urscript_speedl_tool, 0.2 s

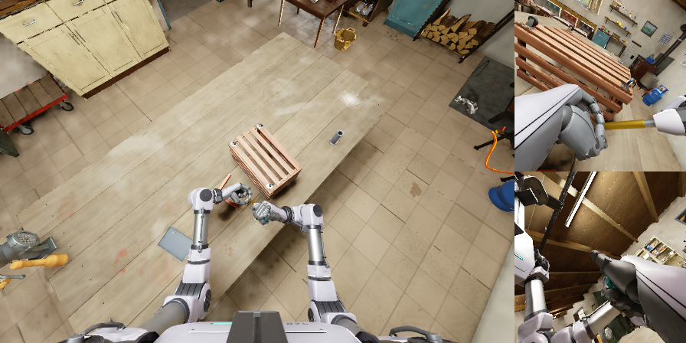R -17 598 35, -80 -15 -58, -36 -65 66, 0, tips 68 94 80, 21 32 67, 5 29 60, -10 27 57, -27 39 70. L -32 765 160, 77 49 -40, -36 -19 -91, 0, tips 16 -40 109, 21 -51 110, 5 -44 68, -11 -41 60, -27 -38 55. Base. Head 0 69. Camera 869, 0 93 36, 100 0 0

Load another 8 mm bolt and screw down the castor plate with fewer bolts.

speedl(in_tool([0.000, 0.023, 0.004, -0.39, -0.05, -0.08]), a=5) # right
rq_move(254) # right
set_thumb([0.000, 0.000, 0.000]) # right
set_index([0.000, 0.000, 0.000]) # right
set_middle([0.000, 0.000, 0.000]) # right
set_ring([0.000, 0.000, 0.000]) # right
set_little([0.000, 0.000, 0.000]) # right
speedl(in_tool([0.002, -0.001, 0.002, 0.36, 0.20, 0.03]), a=5) # left
rq_move(255) # left
set_thumb([0.000, 0.000, 0.000]) # left
set_index([0.000, 0.000, 0.000]) # left
set_middle([0.000, 0.000, 0.000]) # left
set_ring([0.000, 0.000, 0.000]) # left
set_little([0.000, 0.000, 0.000]) # left
set_base([0.000, 0.000, 0.00])
set_head([0.00, 0.00])
